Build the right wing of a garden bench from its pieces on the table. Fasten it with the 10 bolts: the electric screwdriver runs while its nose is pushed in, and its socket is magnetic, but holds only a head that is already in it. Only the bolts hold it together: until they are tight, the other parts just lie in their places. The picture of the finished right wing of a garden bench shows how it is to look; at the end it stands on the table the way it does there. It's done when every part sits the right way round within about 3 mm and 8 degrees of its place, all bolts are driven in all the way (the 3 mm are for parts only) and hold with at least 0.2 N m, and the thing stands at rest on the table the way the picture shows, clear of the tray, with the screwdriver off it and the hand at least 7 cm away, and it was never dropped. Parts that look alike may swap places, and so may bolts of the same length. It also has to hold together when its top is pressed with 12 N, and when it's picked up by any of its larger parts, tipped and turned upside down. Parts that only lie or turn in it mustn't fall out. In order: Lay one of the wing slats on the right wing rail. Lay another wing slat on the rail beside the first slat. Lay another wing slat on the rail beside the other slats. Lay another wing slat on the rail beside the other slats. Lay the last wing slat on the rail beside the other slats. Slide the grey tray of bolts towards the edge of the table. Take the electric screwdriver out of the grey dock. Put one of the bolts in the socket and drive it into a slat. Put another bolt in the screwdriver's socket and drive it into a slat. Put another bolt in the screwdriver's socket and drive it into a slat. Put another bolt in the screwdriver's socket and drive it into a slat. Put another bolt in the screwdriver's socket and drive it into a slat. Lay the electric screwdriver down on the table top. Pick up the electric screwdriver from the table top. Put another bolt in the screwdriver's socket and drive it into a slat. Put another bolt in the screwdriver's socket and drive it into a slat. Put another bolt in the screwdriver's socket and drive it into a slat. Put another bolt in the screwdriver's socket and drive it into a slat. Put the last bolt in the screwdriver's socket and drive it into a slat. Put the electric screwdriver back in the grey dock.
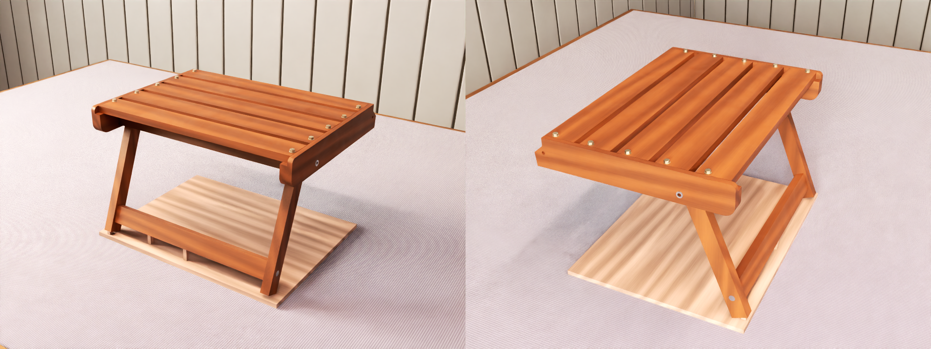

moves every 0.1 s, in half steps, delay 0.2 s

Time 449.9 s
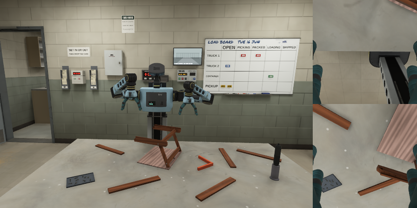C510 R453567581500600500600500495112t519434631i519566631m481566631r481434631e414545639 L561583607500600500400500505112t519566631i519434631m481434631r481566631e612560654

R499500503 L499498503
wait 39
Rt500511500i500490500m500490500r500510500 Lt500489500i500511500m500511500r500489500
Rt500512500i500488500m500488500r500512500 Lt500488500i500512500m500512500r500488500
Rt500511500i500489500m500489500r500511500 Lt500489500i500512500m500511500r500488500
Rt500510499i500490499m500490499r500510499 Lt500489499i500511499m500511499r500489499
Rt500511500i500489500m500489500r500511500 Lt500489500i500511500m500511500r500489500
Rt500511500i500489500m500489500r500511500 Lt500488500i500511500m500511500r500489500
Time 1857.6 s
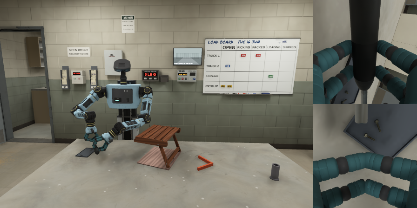C510 R369642598500600501414501449000t519497607i519503608m481505609r481495609e320592657 L391637559427557463449418474022t519519630i519481630m481481630r481519630e471604646

R487530473498464501500t500494502i500506501m500504500r500496500 L551472409
R488534477498468501500t500494502i500506501m500505500r500495500 L547474420
R491536484498476501500 L536478440
R494534490498484501500 L525482461
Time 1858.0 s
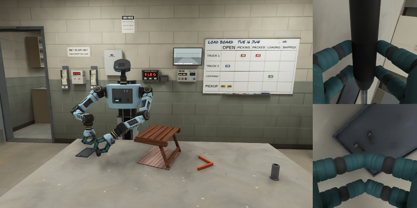C510 R367647593500600501427501432000t519492609i519507608m481508609r481492609e322592655 L399633544427557464449418474021t519519630i519481630m481481630r481519630e469593635

R498528496 L514488481
R500522500500496500500
hold
hold
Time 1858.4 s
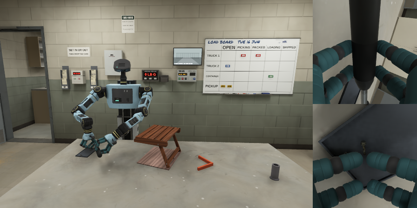C510 R366653592500600501432500427003t519490609i519510609m481510609r481490609e323593655 L402631539427557463449418474021t519519630i519481630m481481630r481519630e467586631

hold
hold
hold
hold
hold
Li500535480
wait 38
R501500502
R502504504497500499500
R502508504
R502512504
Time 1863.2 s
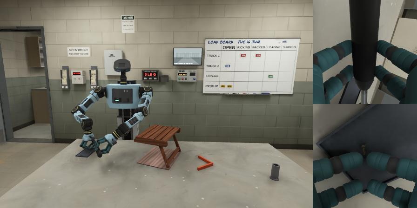C510 R366653592500600501432501427003t519490609i519510609m481510609r481490609e323593655 L402631538427558463449418474021t519519630i519481630m481481630r481519630e467586631

R501514502
R503512501 Lt500478490
R501510502
R501506502
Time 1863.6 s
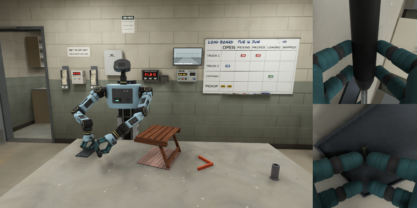C510 R366656592501600500432500427003t519490609i519510609m481510609r481490609e323594656 L402631538427558463449418474021t519519630i519481630m481481630r481519630e467586631

hold
R501504502
Rt500504501i500496501m500496501r500504501
hold
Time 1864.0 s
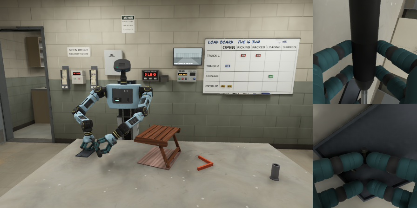C510 R367657592501600500432500427002t519491609i519509609m481510608r481490608e324594656 L402631539427558463449418474021t519519630i519481630m481481630r481519630e467586631

Rt500505501i500495501m500496501r500504501
Rt500501499i500498499m500498499r500502499
Rt500501498i500497497m500497497r500503497
Rt500503498i500495497m500496497r500504497
Ri500496498m500496498r500504498
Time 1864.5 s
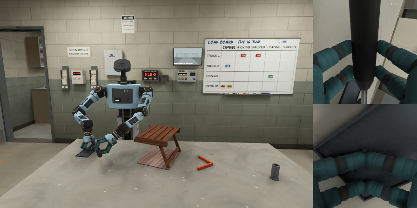C510 R367657592501600500432500427000t519494609i519506609m481506608r481494608e324594656 L402631538427558463449418474021t519519630i519481630m481481630r481519630e466586631

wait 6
R499502503
R499498503
R499496503
R501492502
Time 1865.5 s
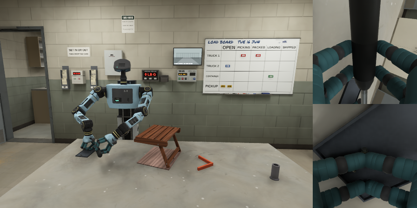C510 R367656592501600500432500427000t519496608i519505608m481506608r481494608e324594656 L402631538427558463449418474021t519519630i519481630m481481630r481519630e466586631

R501490502i500495497m500496497r500504497
R501488502m500495497r500505497
R501488502t500503498i500495496m500494496r500506496
Rt500503497i500494495
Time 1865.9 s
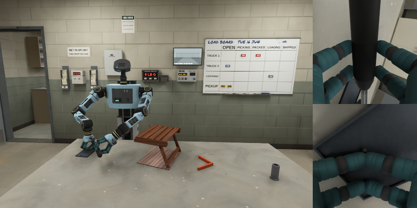C510 R367656592501600500432500427000t519496609i519505609m481506608r481494608e323594656 L402631538427558463449418474021t519519630i519481630m481481630r481519630e467586631

Rt500504497i500493495m500493495r500507495
hold
hold
hold
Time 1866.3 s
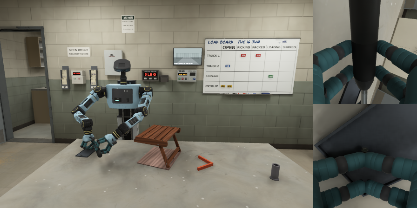C510 R366654592501600500432500427000t519496609i519505609m481505608r481494608e323594656 L402631538427558463449418474021t519519630i519481630m481481630r481519630e467586631

hold
hold
hold
hold
hold
hold
hold
hold
hold
Lr500465481
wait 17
L500496506
R502492504 L496498512
R502484504 L491502525
R502474504500502500500 L481508543
R502464506500504500500 L470512562e521558539
R503458512500510500500 L460516580
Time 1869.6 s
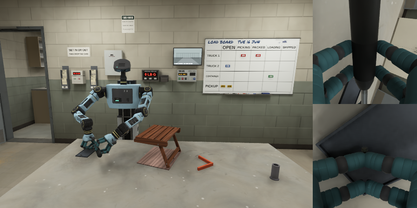C510 R367653592501600500432500427000t519496609i519505609m481505608r481494608e323593656 L401632540427558463449418474021t519519630i519481630m481481630r481519630e468590633

R504456520500516500500 L455518590
R506460530501526502500 L455518590
R508466536501534502500e487496510 L461516579498502501500
R511470537502538499500 L469514565
